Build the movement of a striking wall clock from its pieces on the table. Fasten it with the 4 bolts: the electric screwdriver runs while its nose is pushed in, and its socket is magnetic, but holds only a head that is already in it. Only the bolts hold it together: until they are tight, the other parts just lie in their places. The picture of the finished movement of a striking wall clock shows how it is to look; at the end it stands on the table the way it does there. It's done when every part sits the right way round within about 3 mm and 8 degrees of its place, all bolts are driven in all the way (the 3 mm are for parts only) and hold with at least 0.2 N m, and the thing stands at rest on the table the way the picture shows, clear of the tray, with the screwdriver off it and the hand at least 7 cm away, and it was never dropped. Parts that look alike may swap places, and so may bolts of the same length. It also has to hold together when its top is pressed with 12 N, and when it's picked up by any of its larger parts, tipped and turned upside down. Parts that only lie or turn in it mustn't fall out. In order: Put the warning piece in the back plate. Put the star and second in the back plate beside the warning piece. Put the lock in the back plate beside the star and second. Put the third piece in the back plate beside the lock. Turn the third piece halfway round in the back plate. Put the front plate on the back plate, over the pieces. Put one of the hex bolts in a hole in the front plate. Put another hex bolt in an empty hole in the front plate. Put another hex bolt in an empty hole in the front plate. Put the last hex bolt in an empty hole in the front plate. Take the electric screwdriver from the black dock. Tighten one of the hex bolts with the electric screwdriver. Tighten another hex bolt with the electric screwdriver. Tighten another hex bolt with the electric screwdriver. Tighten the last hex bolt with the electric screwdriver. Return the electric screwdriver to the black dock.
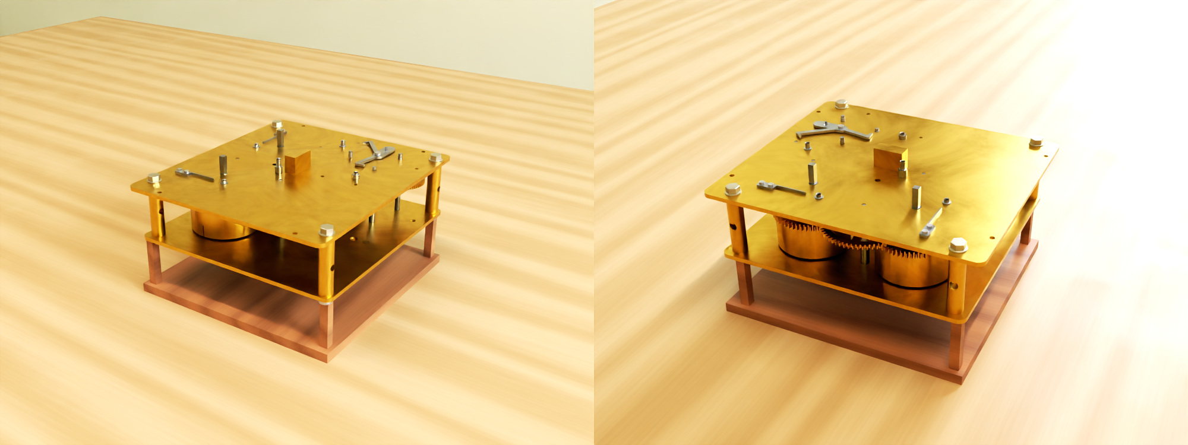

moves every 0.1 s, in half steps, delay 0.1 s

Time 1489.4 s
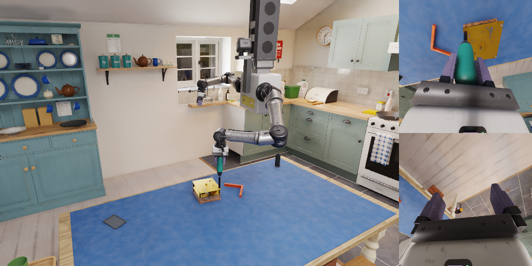C518 R497618823483599499489499599094e571565873 L531665605500600500400500502036e611615586

hold
L500504503
hold
L498502501
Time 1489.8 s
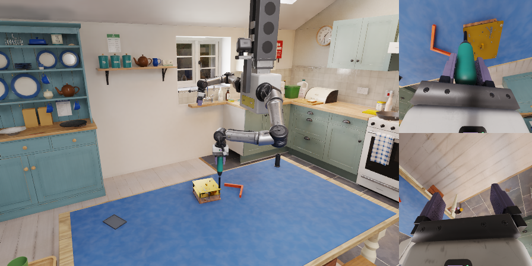C518 R497618823483599499489499599094e571565873 L531665605500600499400500502036e611615586

L497502500
hold
L499504498
hold
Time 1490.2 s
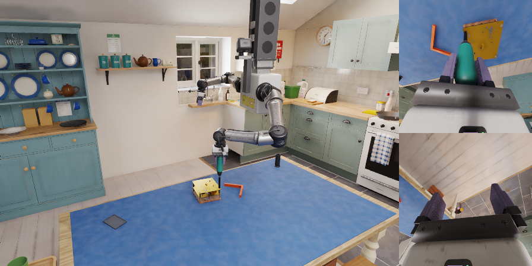C518 R497618823483599499489499599094e571565873 L531665605500600500400500502036e611615587

L500502500
hold
hold
hold
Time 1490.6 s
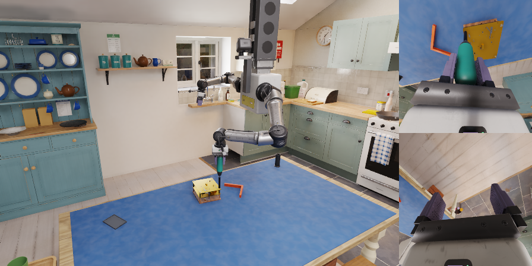C518 R497618823483599499489499599094e571565873 L531665605500600500400500502036e611615586

L503504500
hold
L503506500
L500506500
hold
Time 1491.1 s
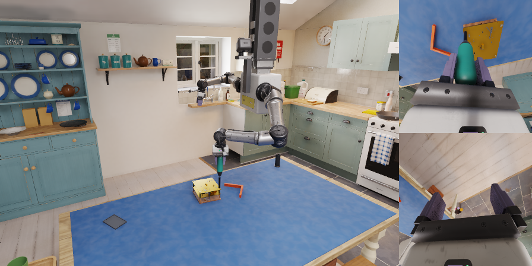C518 R497618823483599499489499599094e571565873 L531666605500600500400500502036e611615586

hold
hold
hold
hold
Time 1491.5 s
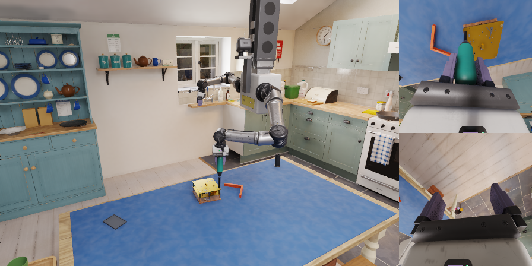C518 R497618823483599499489499599094e571565873 L531666605500600500400500501036e611615586

L501506502
hold
L501506502
L500508500
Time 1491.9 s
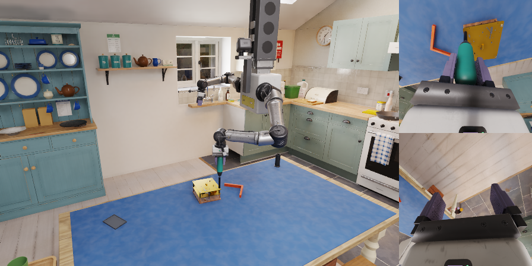C518 R497618823483599499489499599094e571565873 L531666605500600500400500501036e611615586

hold
L501508502
L501508502
L501508502
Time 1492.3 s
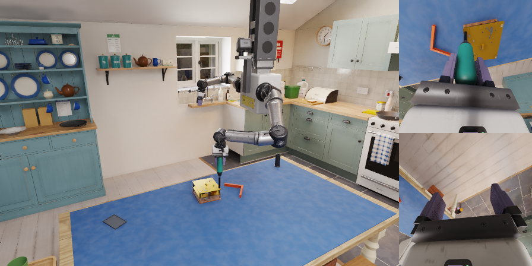C518 R497618823483599499489499599094e571565873 L531666605500600500400500501036e611616587

L501508502
L500508500
L500510500
hold
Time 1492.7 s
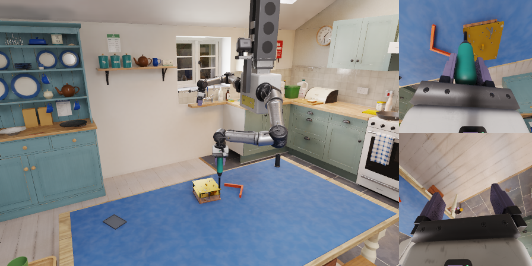C518 R497618823483599499489499599094e571565873 L531667605500600500400500501036e611616587

L503510500
hold
hold
hold
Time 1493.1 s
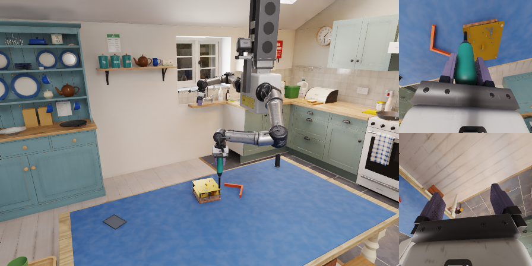C518 R497618823483599499489499599094e571565873 L531667605500600500400500501036e611616587

hold
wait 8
L501504502
L500498500
L500492500
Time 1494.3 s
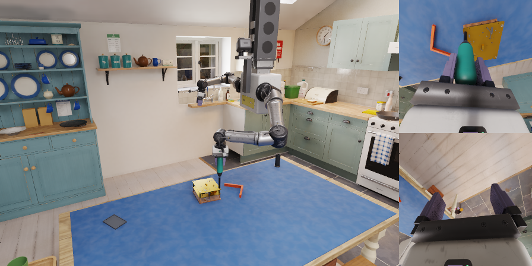C518 R497618823483599499489499599094e571565873 L531667605500600500400500501036e611616587

L502490499
L503482500
L500470500
L489464506
